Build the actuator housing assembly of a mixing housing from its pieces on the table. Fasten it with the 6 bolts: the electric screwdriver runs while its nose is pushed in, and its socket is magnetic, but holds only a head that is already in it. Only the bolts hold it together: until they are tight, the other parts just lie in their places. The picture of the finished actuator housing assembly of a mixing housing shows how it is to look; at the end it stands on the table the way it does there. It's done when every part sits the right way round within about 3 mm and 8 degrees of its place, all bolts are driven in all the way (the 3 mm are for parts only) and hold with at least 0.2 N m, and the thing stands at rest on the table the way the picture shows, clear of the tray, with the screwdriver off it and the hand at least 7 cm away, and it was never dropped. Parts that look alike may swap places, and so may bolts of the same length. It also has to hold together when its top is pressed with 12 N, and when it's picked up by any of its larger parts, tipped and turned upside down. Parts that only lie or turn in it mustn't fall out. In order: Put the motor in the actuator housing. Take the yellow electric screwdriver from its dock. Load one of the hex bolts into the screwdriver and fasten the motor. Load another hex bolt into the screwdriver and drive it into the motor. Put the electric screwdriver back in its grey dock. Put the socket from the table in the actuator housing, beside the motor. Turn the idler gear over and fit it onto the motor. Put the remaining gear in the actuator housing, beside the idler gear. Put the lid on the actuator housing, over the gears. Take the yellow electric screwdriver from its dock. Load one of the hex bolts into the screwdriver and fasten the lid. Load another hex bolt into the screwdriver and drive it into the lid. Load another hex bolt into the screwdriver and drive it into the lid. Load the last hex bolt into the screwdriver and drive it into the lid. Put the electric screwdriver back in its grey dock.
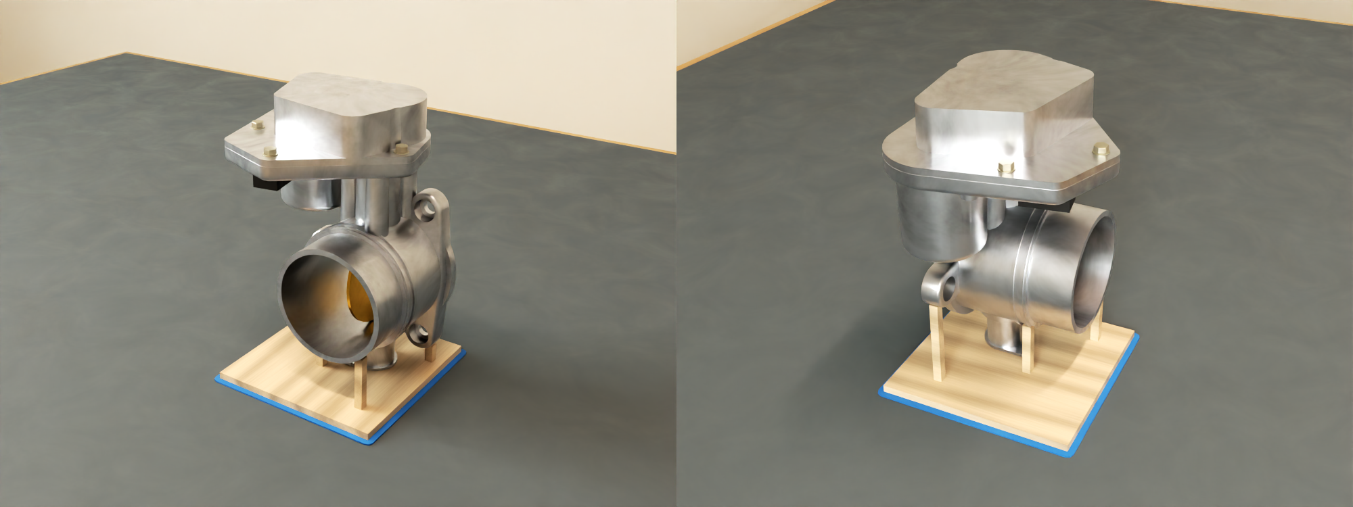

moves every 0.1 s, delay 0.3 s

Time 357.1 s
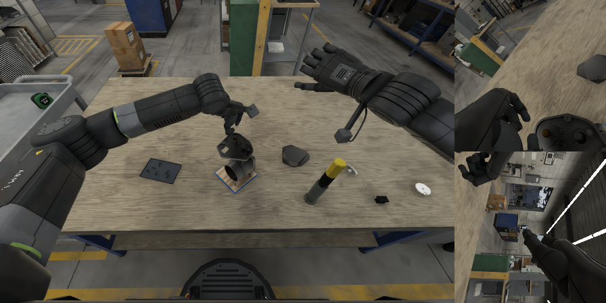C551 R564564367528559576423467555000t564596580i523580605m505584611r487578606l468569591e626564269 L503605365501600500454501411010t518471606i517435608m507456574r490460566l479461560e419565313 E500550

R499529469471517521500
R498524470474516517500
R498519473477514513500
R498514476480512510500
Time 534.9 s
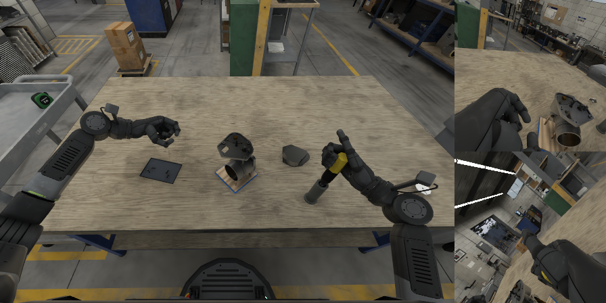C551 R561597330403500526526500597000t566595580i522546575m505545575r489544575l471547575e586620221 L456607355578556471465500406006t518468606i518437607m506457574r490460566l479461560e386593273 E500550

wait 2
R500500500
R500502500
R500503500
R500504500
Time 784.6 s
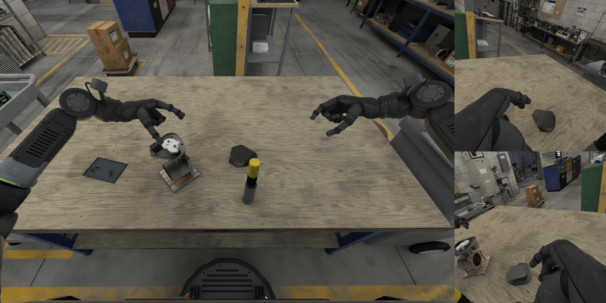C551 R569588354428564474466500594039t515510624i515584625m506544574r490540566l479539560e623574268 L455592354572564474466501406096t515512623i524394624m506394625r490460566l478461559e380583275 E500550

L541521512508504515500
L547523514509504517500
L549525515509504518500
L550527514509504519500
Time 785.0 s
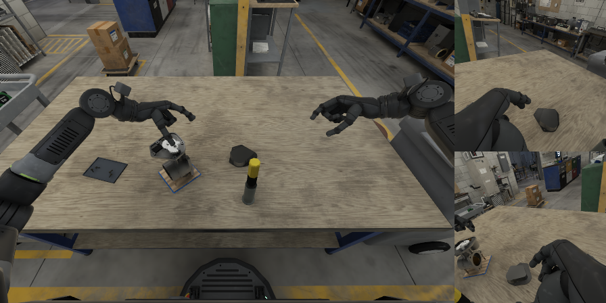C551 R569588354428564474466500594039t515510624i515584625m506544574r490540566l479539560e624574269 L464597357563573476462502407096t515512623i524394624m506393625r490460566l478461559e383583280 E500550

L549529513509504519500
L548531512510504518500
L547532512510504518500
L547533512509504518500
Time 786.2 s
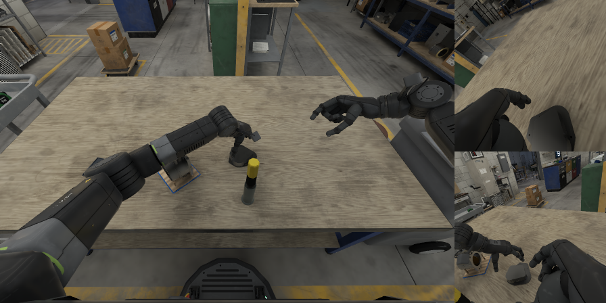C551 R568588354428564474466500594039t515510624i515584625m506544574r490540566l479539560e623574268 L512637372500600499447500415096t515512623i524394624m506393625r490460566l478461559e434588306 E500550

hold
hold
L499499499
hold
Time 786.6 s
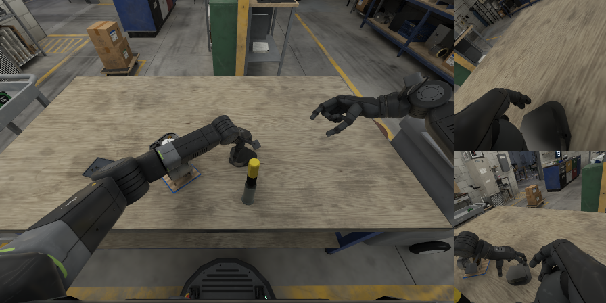C551 R569588354428564474466500594039t515510624i515584625m506544574r490540566l479539560e623574268 L513642372501600500447500415096t515512623i524394624m506393625r490460566l478461559e435590305 E500550

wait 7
L499503499
L498510499
L498516499
L498516499501501501500
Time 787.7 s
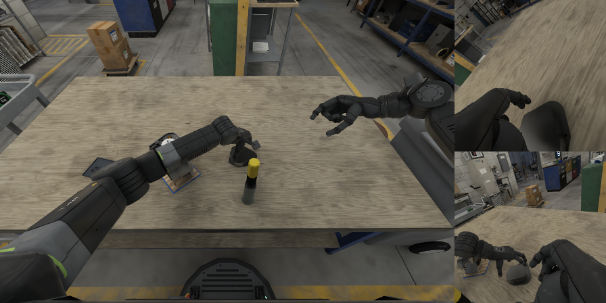C551 R569588354428564474466500594039t515510624i515584625m506544574r490540566l479539560e623574268 L512642372501600500447500415096t515512623i524394624m506393625r490460566l478461559e435590305 E500550

L499514498
L499513498
L499509499
hold
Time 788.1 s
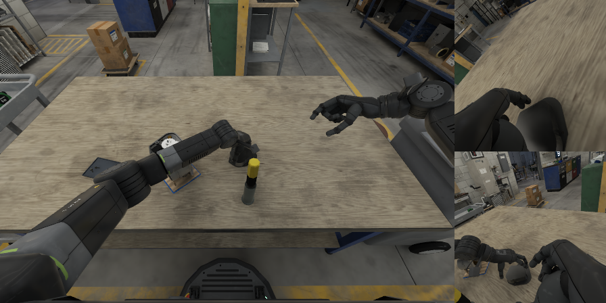C551 R569588354428564474466500594039t515510624i515584625m506544574r490540566l479539560e623574268 L512648372500600500446500416096t515512623i524394624m506393625r490460566l478461559e436592304 E500550

L498500499
Lt500497501i500502501m500501500
L499499499t500489502i500509501m500505500
Li500507501
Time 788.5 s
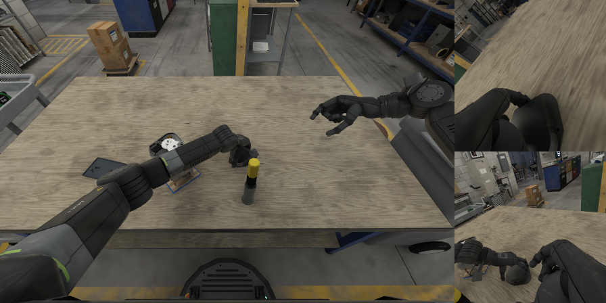C551 R569588354428564474466500594039t515510624i515584625m506544574r490540566l479539560e623574268 L512651372500600500446500416096t515512623i524394624m506393625r490460566l478461559e437593303 E500550

Li500501500m500505500
Lt500501500m500505500
Lm500505500
Lt500496501i500505501m500501500
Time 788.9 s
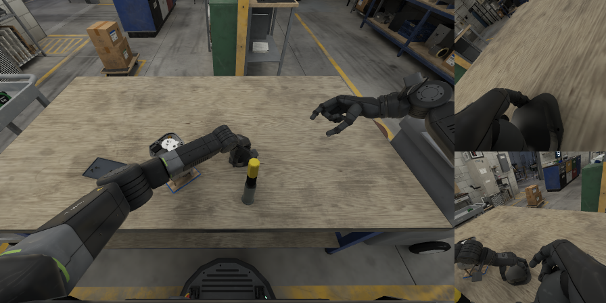C551 R569588354428564474466500594039t515510624i515584625m506544574r490540566l479539560e623574268 L512652372500600500446500416091t515505624i524400625m506398625r490460566l479461559e437593303 E500550

Lt500487502i499508502m500505501r500499498l500500499
Lt500480502i499511502m500509501r500500497l501500497
Lt501479501m500510500r500500497
Li500510502m500510500r500500497l501499497
Lr500500497
Lt500482501r500500497l500500498
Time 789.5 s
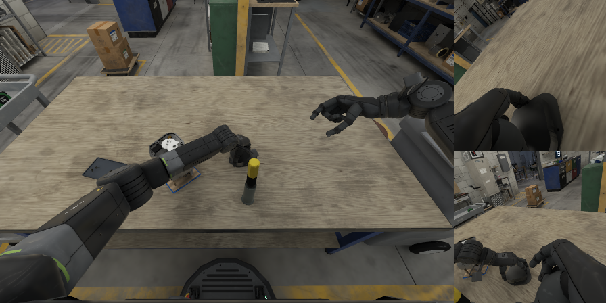C551 R569588354428564474466500594039t515510624i515584625m506544574r490540566l479539560e623574268 L512651372500600501446500416087t515503625i524400625m506401626r490460564l479461558e437593303 E500550

Lr500500497l500500498
Ll500500498
Lr500499497l500499498
hold
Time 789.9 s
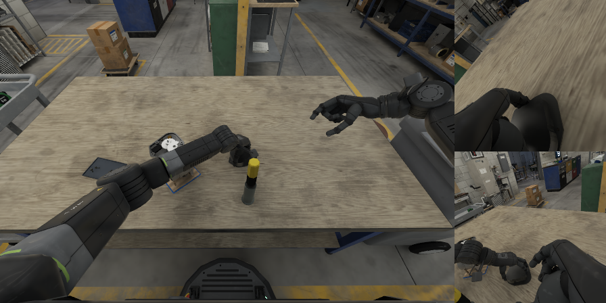C551 R569588354428564474466500594039t515510624i515584625m506544574r490540566l479539560e623574268 L512651372500600501446501416086t515502625i524401626m507401626r490460560l479460554e437593303 E500550

Ll500499499
Lr500499499l500499499
hold
Lr499499499
Lr499499499
hold
Lr500499499
hold
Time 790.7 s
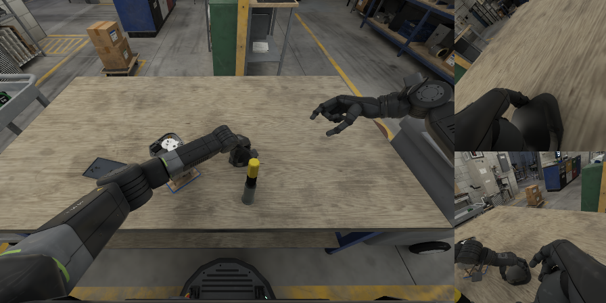C551 R569588354428564474466500594039t515510624i515584625m506544574r490540566l479539560e623574268 L512651372500600501446501416086t515502625i524400626m507401626r490457556l478458551e437593303 E500550

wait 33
Li500509502
hold
Lt499482501
hold
hold
Lt501483500i499510501m500509500
Li499509501
hold
hold
Lt501482501
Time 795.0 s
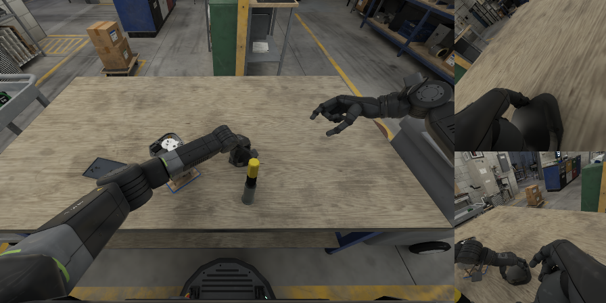C551 R569588354428564474466500594039t515510624i515584625m506544574r490540566l479539560e623574268 L512651372500600501446501416081t515499625i524403626m507403625r490457555l479458551e437593303 E500550

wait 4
L499498499
R495499499 L499491499
R490498499 L499481499
R484499499 L499469500500499499500t501483500
R480499498 L498461500500497499500e492485508
R475500498 L491456497500491499500
R470500498 L482453494500484500500
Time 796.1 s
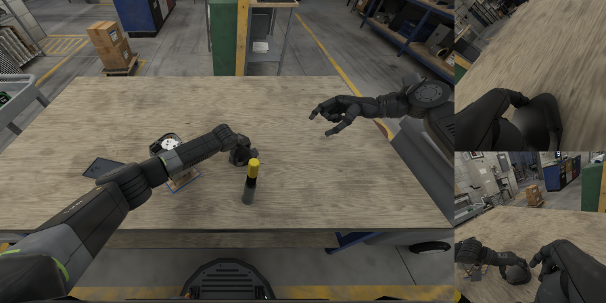C551 R567588354428564474466500594039t515510624i515584625m506544574r490540566l479539560e623574268 L512649372500600500446500416080t515498625i524403626m507403626r490457555l479458551e436592303 E500550

R467501499 L471455491500476500500
R464501499 L465455490500471500500
R463502499 L463456489500469500500
R462502498 L464455490500468500500e491488505
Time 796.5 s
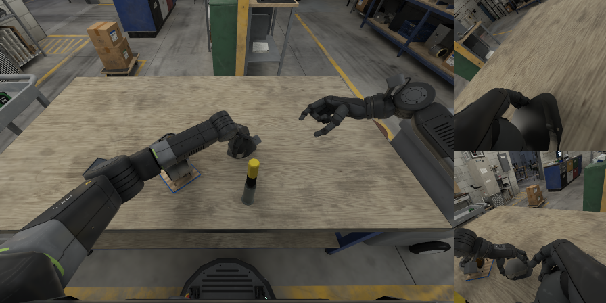C551 R557589353428564474466500594039t515510624i515584625m506544574r490540566l479539560e621576271 L508632371501600500459501409080t515498625i524403626m507403626r490457555l479458551e429587306 E500550

R463502498 L465455490499468501500
R464502499 L464456489499468501500t500483500
R464501499 L460459487499468501500
R464501499500501499500 L455465486500468501500
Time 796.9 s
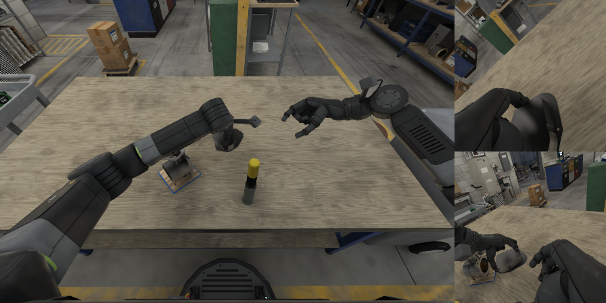C551 R543590353428564474465500594039t515510624i515584625m506544574r490540566l479539560e618579275 L494615367501600501499501400080t515498625i524403626m507403626r490457555l479458551e424584307 E500550

R463500498 L452474485500468500500e480479504
R464500498 L449485484500468500500e463454507
R465501498e487503514 L445491484499468501500e454437505
R467500499 L442495484499468501500e457438499
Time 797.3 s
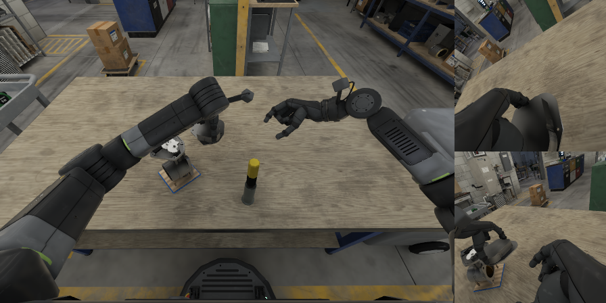C551 R530591353428565474466500594039t515510624i515584625m506544574r490540566l479539560e613581280 L479601362500600501541501409080t515498625i524403626m507403626r490457555l479458551e420580308 E500550

R473500499 L448501485499471500500e467456494
R478501499 L456508487499475500500m499509500e475473492
R483500498 L473515491499484500500e486486495
R488499498 L489516496e495491498
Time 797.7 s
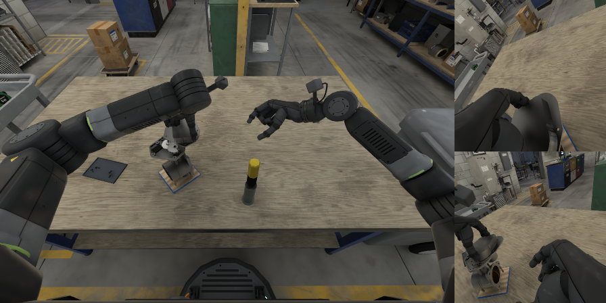C551 R517592353428565474466500594039t515510624i515584625m506544574r490540566l479539560e608582285 L459598356500600501574501433080t515498625i524403626m507403626r490457555l479458551e404559308 E500550

R493499499 L498512498
R498499499 L500504499
hold
hold
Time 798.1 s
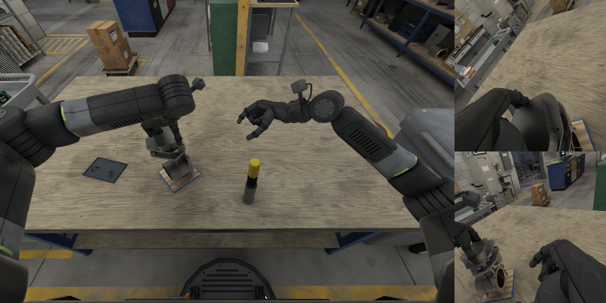C551 R511592353428565474466500594039t515510624i515584625m506544574r490540566l479539560e606583287 L450604354500600500585500448080t515498625i524403626m506403626r490457555l479458551e401555306 E500550

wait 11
Lt500483500
Li500508501
hold
hold
hold
hold
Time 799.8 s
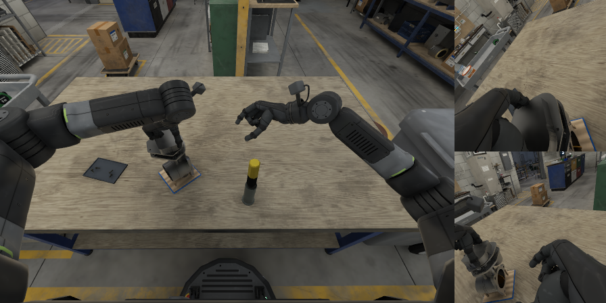C551 R510592353428565475466500594039t515510624i515584625m506544574r490540566l479539560e606583287 L449605354500600500585500448080t514498625i524403626m506403626r490457555l479458551e401555306 E500550

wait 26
L500499499
L501501500499499502500e505495504
L502502500
L502501500499500502500
hold
hold
hold
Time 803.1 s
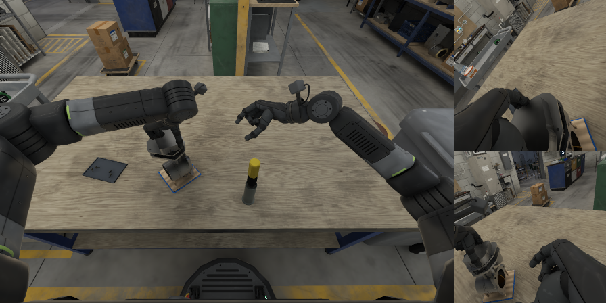C551 R510592353428565474466500594039t515510624i515584625m506544574r490540566l479539560e606583287 L450605354498600499586501449080t514498625i524403626m506403626r490457555l479458551e402553307 E500550

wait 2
L500500499e501496501
L500501499
L501502499e502493501
L501503499e502492501
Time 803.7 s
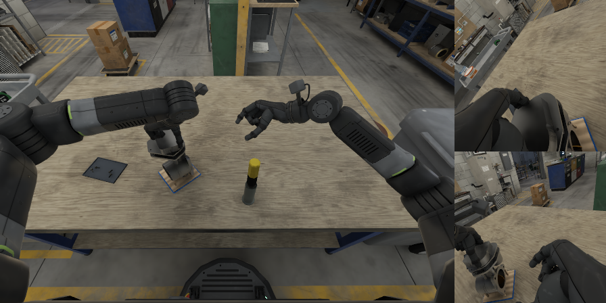C551 R510592353428565475466500594039t515510624i515584625m506544574r490540566l479539560e606583287 L450606354497600499585501448080t514498625i524403626m506403626r490457555l479458551e402554307 E500550

L500504499
L500505498
L500505499e501499501
L500505499
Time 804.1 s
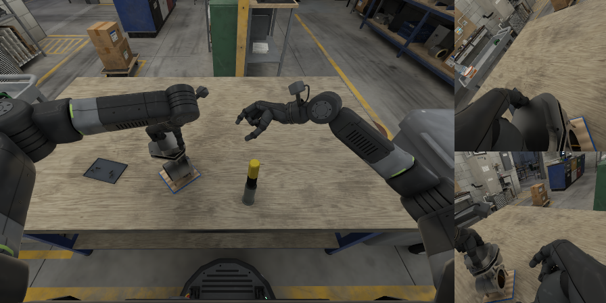C551 R510593353428565475466500594039t515510624i515584625m506544574r490540566l479539560e605583287 L450608354497600499585502448080t514498625i524403626m506403626r490457555l479458551e403552308 E500550

L500504499
L500502499
hold
hold
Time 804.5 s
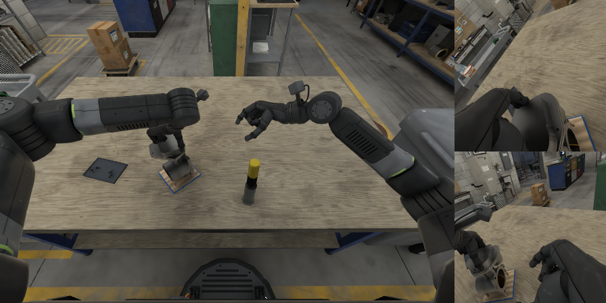C551 R510592353428565474466500594039t515510624i515584625m506544574r490540566l479539560e606583287 L450610354497600499585502448080t514498625i524403626m506403626r490457555l479458551e403551308 E500550

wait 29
Lt501483501
hold
hold
hold
hold
hold
hold
hold
hold
hold
hold
hold
hold
hold
Lt501485500i500507501m500507500
Lt501494500i500503500m500503500
Lt500501500i500499500m500499500
Lm500499500
Lt500501500i500498500m500498500
Lt500502500m500498500
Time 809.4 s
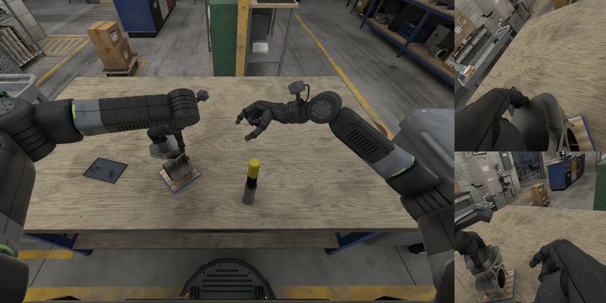C551 R510592353428565475466500594039t515510624i515584625m506544574r490540566l479539560e605583287 L450611354497600499585501448084t514500625i524401625m506401625r490457555l479458551e403552308 E500550

Lt500505500i500496500m500496500r500500501
Lt501510499i500495500m500494500r500502505l500502504
Li500496499m500495500r500501505
Lt501505499m500497500r500501505l500501505
Lr500501505l500501505
Lt500501500r500501505
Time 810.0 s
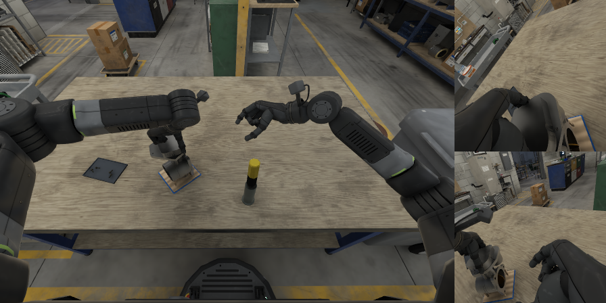C551 R510592353428565475466500594039t515510624i515584625m506544574r490540566l479539560e605583287 L450611354497600499585502448095t514507625i524397625m506397626r490458557l479459552e403552308 E500550

Lt500501500
Ll500500501
Le500496501
L500494499e501489501
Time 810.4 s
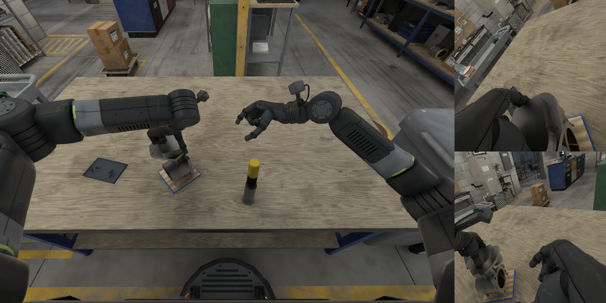C551 R510592353428565475466500594039t515510624i515584625m506544574r490540566l479539560e605583287 L450611354497600499585502448096t515511623i524394624m506394626r490459564l479461559e403552308 E500550

L500488499e501482502
Re500498500 L500478499e502474501
L500474499e502471500
L501471500e502469499
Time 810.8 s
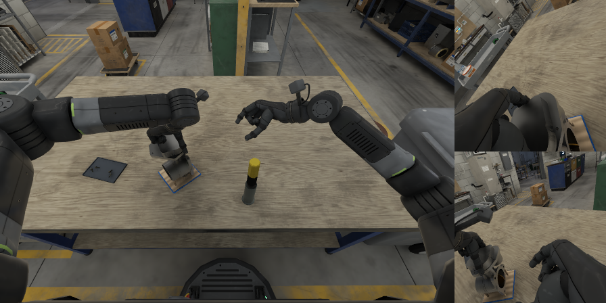C551 R510592353428565474466500594039t515510624i515584625m506544574r490540566l479539560e606583287 L450609354497600499585502448096t515512623i524394624m506394626r490459566l479461560e403548308 E500550

L500478499e503473499
L500487499
L500491500
hold
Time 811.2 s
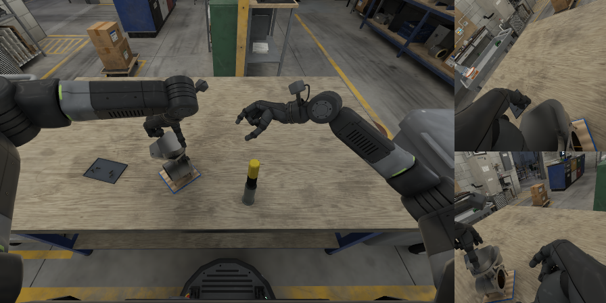C551 R510592353428565474466500594039t515510624i515584625m506544574r490540566l479539560e606583287 L450600354497600499586502448096t515512623i524394624m506394626r490459566l479461560e404537308 E500550

hold
hold
hold
hold
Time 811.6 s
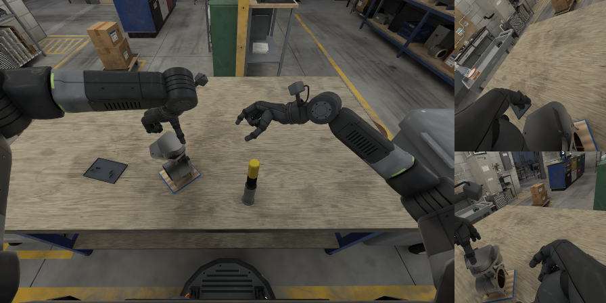C551 R510593353428565474466500594039t515510624i515584625m506544574r490540566l479539560e606583287 L451598354497600499585502448096t515512623i524394624m506394626r490459566l479461560e404536308 E500550

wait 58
B500504500
B500514500
B500527500
B500540500
B500551500
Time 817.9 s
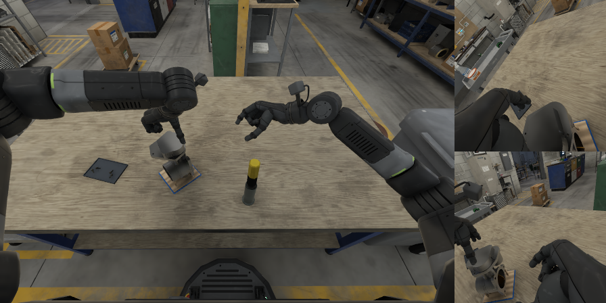C551 R510593353428565474466500594039t515510624i515584625m506544574r490540566l479539560e605583287 L450598354497600499585502448096t515512623i524394624m506394626r490459566l479461560e404536308 E500550

B500557499
B500560499
B500560499
B500556500
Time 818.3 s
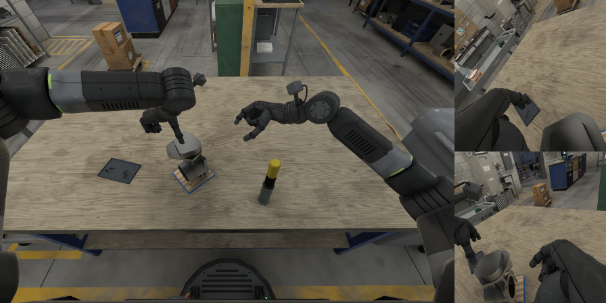C551 R510593353428565474466500594039t515510624i515584625m506544574r490540566l479539560e605583288 L450599354498600499586501448096t515512623i524394624m506394626r490459566l479461560e403536308 E500550

B500548500
B500539500
B500526500
B500512500
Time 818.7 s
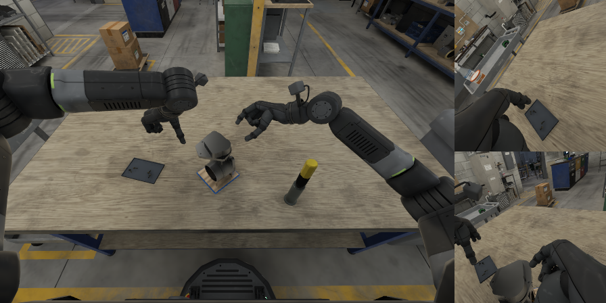C551 R511593353429565475466500594039t515510624i515584625m506544574r490540566l479539560e607583287 L451599354498600499585501448096t515512623i524394624m506394626r490459566l479461560e405536308 E500550

hold
hold
hold
hold
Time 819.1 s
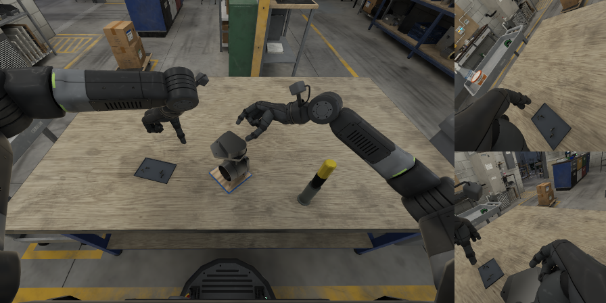C551 R512593353429565475466500594039t515510624i515584625m506544574r490540566l479539560e608583287 L452599354498600499585501448096t515512623i524394624m506394626r490459566l479461560e406536308 E500550

hold
hold
hold
hold
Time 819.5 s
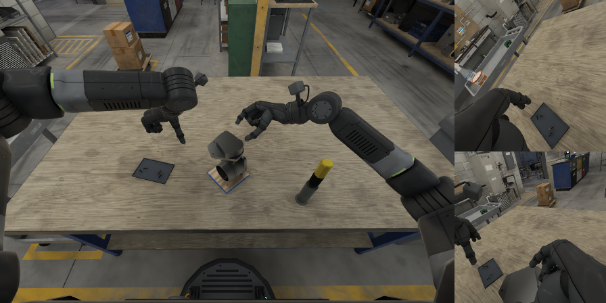C551 R510593353428565474466500594039t515510624i515584625m506544574r490540566l479539560e605583287 L450598354497600499585502448096t515512623i524394624m506394626r490459566l479461560e404536308 E500550

hold
hold
hold
hold
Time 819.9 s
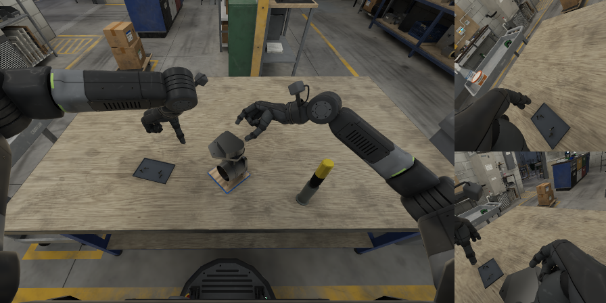C551 R510593353428565474466500594039t515510624i515584625m506544574r490540566l479539560e605583287 L450598354497600499585502448096t515512623i524394624m506394626r490459566l479461560e404536308 E500550

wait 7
Li499500500m500506500
Li496500500m499530495
Li493500500m499553475
Li493500499m500550459
Lm501528458
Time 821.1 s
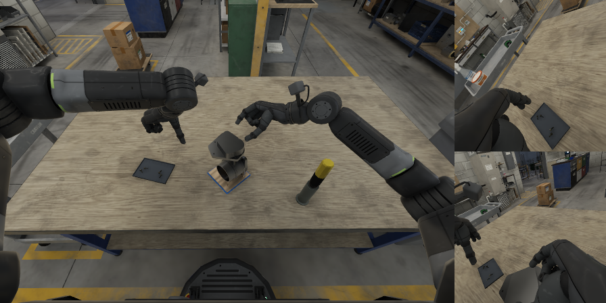C551 R510593353428565475466500594039t515510624i515584625m506544574r490540566l479539560e606583287 L450598354497600499585502448096t515512623i523394624m506399625r490459566l479461560e404536308 E500550

Lm501509475
hold
Lm500500497
hold
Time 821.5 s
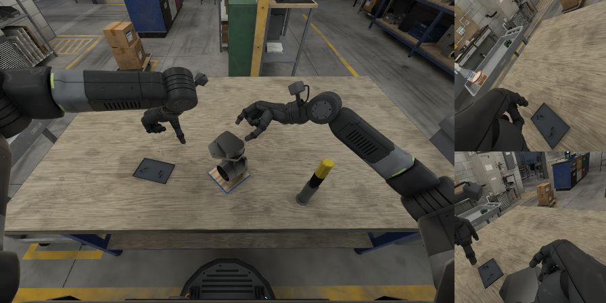C551 R510593353428565475466500594039t515510624i515584625m506544574r490540566l479539560e606583287 L450598354497600499585502448072t515512623i516395624m506455585r490459566l479461560e404536308 E500550

Lm500500499
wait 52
Rt507504501i501499499m500500501
Rt530519499i503498495m500503510r500500505l499500501
Rt550542486i505498488m499514522r499506519l498501508
Rt545562468i505499484m499528528r497522532l494510518
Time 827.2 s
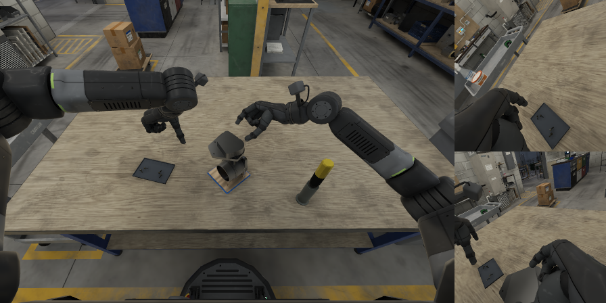C551 R510593353428565475466500594039t515510624i515583625m506544574r490540566l479539560e606583287 L450598354497600499585502448072t515512623i515394623m506456574r490459566l479461560e404536308 E500550

Rt518567457i504501489m499533524r497530530l491523526
Rt499546467i503503495m500521512r498526518l488524520
Rt493521485i502500496m500513505r500515507l494515510
Rt494506496m500507502r500510503l498508503
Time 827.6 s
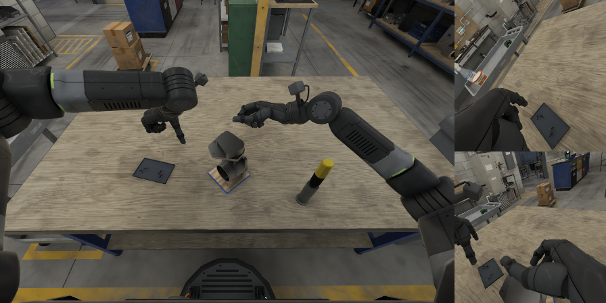C551 R510593353428565474466500594000t574574595i521580609m505570606r487559598l474550580e606583287 L450598354497600499585502448072t515512623i515394623m506456574r490459566l479461560e404536308 E500550

Rt497501500i500499498l500504502
Rl500503501
hold
hold
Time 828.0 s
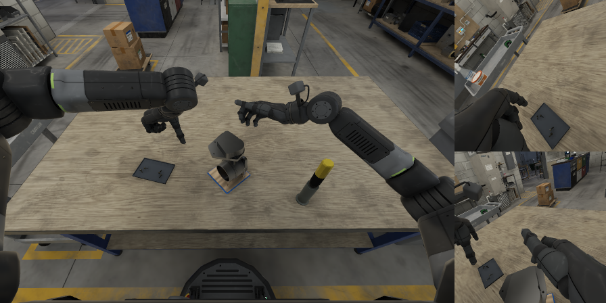C551 R510593353428565474466500594000t565596579i523580605m505584611r487577606l468567591e605583287 L450598354497600499585502448072t515512623i515394623m506456574r490459566l479461560e404536308 E500550

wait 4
R502497498500500501500 L499500499499501500500t500491501i500512502
R507492495500502504500 L498502500496504499500t500486502i500517500
R515488491499504507500 L496505500491508499500t500486499i500517494
R525486486498505511500 L495508501486513498500t500488493i500513486
R535485482497507514500 L494511502482516498500t500489486i501511485
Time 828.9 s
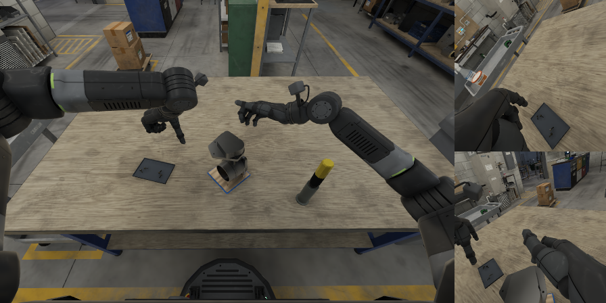C551 R511592353428565474466500594000t565595580i523580605m505584611r487578606l468568591e606583287 L450598354497600498585501448067t515510624i515398624m506456574r490459566l479461560e404536308 E500550

R542484479497508517500 L492513503480519497500t500490484i501510490
R545483478497508519500 L492514503480521495500t501490489i501510496
R545484477497508519500 L492515503480523494500t501487495i501510500
R545485477497509519500 L492515503481523493500i501511500
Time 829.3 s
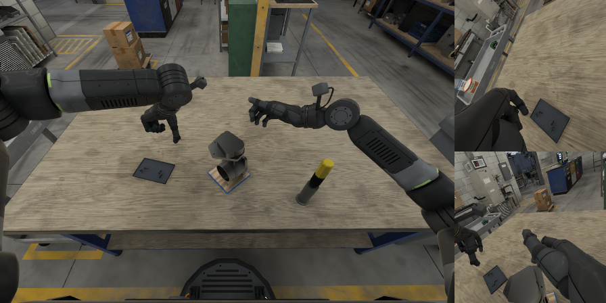C551 R521587348417552479475498597000t565595580i523580605m505584611r487578606l468568591e617583272 L448602354498598478574487434034t516489614i516422609m506456574r490459566l479461560e402538307 E500550

R545489477497509519500 L492515502483523492500t501490500i501505500
R544493478497508518500e511498448 L492513502485522491500i501505500e498508499
R543499479497507517500 L492514501486523491500t501495500
R541505479497506516500 L493514502487523490500t500502499i500503499
